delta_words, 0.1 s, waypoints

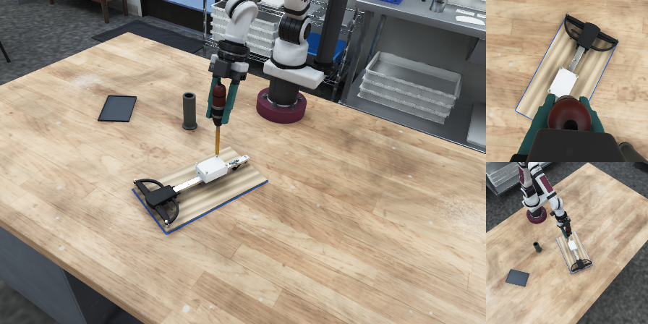R -23 498 739, -17 94 -30, -87 0 49, 32. Camera 1448, 5 66 75, 100 -8 0

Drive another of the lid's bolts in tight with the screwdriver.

R up 4 tipaway 0 close 10
